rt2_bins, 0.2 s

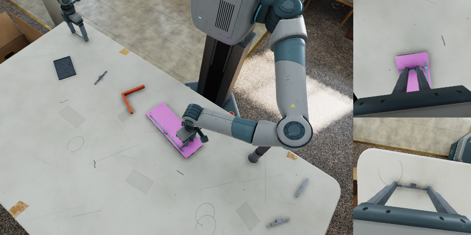R 331 -781 14, 0 0 -100, -1 100 0, 107. L 502 167 34, 0 0 -100, 98 -21 0, 26. Base. Camera 888 349 1056, -39 -26 -88, -60 80 3

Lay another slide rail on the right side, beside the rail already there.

0 128 130 145 129 127 133 63 128 127 139 128 128 128 204 128 128 128
